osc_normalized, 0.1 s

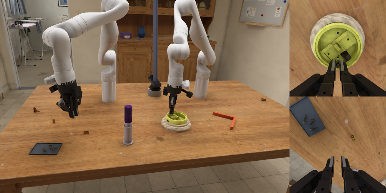R 526 -497 160, -1 11 -99, -82 57 8, 15. L 417 -12 88, 0 -1 -100, 91 -42 0, 8. Camera 1357 -371 578, -90 20 -39, 20 98 4

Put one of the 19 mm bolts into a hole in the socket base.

[0.024, -0.104, -0.038, -0.029, 0.011, -0.190, 0.65, 0.000, 0.000, 0.000, 0.000, 0.000, 0.000, 0.99]
